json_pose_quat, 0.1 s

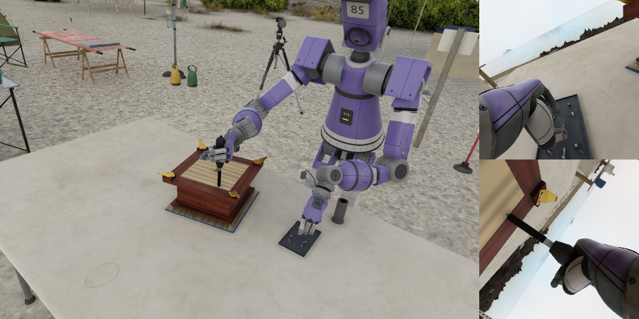R 694 -228 267, 85 -52 -9, 51 86 -8, 0, tips 12 50 118, 20 32 117, 7 41 73, -10 38 71. L 522 83 27, 17 -13 -98, -94 -31 -13, 3, tips 18 -34 106, 18 -60 108, 6 -43 74, -10 -40 66. Base. Camera 1339 376 763, -71 -50 -49, -61 79 7
{"right": {"position": [0.694, -0.228, 0.267], "rotation": [0.643, 0.171, 0.718, -0.207], "gripper": 0.000, "thumb": [0.012, 0.050, 0.118], "index": [0.020, 0.032, 0.117], "middle": [0.007, 0.041, 0.073], "ring": [-0.010, 0.038, 0.071]}, "left": {"position": [0.522, 0.083, 0.027], "rotation": [0.002, 0.801, -0.588, 0.110], "gripper": 0.003, "thumb": [0.018, -0.034, 0.106], "index": [0.018, -0.060, 0.108], "middle": [0.006, -0.043, 0.074], "ring": [-0.010, -0.040, 0.066]}, "base": [0.000, 0.000, 0.000]}

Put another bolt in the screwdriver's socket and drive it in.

{"right": {"position": [0.694, -0.228, 0.263], "rotation": [0.642, 0.172, 0.718, -0.206], "thumb": [0.029, 0.070, 0.106], "index": [0.022, 0.024, 0.112], "middle": [0.007, 0.041, 0.070], "ring": [-0.010, 0.039, 0.065]}, "left": {"thumb": [0.017, -0.034, 0.106]}}
